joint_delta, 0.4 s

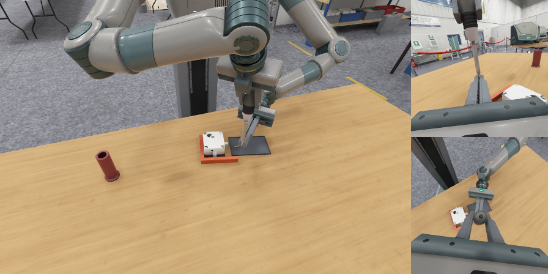R joints 73 25 -66 88 -77 98 109, 570 -41 260, -36 35 -86, 70 71 -1, 32. L joints 45 35 -97 111 -53 -39 -77, 567 -39 101, 70 -70 -14, -71 -71 0, 3. Torso joints 755. Base. Camera 994 -313 589, -69 23 -69, 32 95 0

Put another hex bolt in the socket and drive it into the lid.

R496502499505494495499490 L497500503501491501504497 B500500500
